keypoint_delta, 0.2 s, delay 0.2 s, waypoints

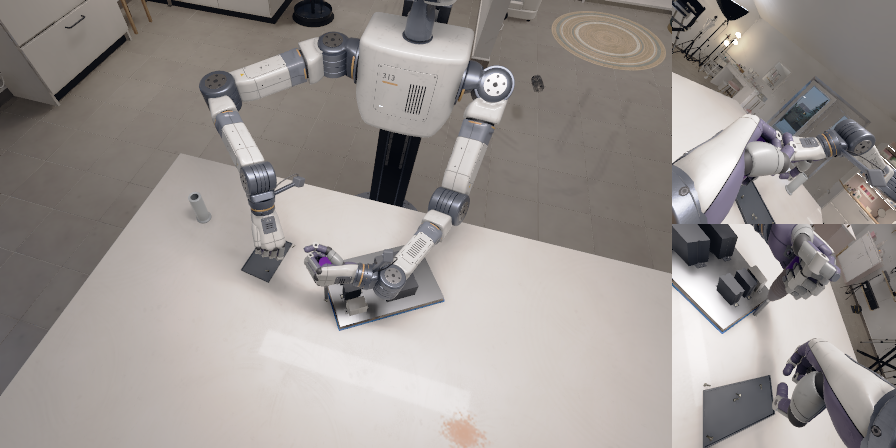R -157 894 528, -21 97 12, 39 19 -90, 4, tips 18 33 106, 18 61 108, 6 43 74, -10 40 66, -21 39 59. L -56 810 481, -68 -4 73, 71 20 67, 0, tips 37 -65 101, 20 -36 71, 5 -34 71, -9 -29 69, -21 -28 69. Base. Camera 1784, 2 83 56, 100 -2 0

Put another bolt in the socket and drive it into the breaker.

R502500501500501494496499502t500500501i500501500m500500500r500500500l500500499 L494501495499498500499498500t497495497i501493484m500492482r499487479l499488476 B500499500
